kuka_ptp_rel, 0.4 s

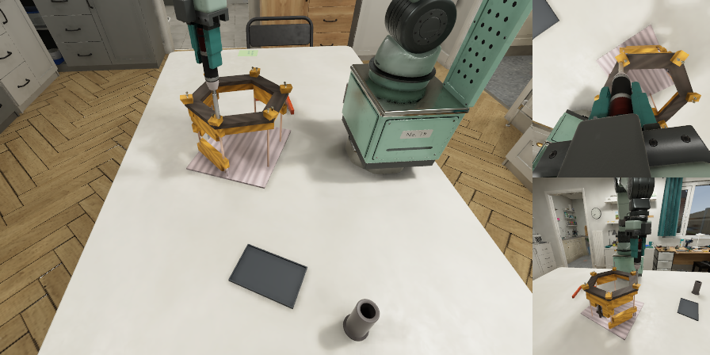R joints 1 25 17 94 -8 62 -28, 476 72 350, 0 0 -100, 72 -69 -1, 30. Camera 395 648 584, -4 -70 -72, -100 7 -1

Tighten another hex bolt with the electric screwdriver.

PTP_REL {A1 0.10, A2 -0.21, A3 0.25, A4 -0.42, A5 -0.19, A6 0.53, A7 -0.98}
GRIP(0.0)
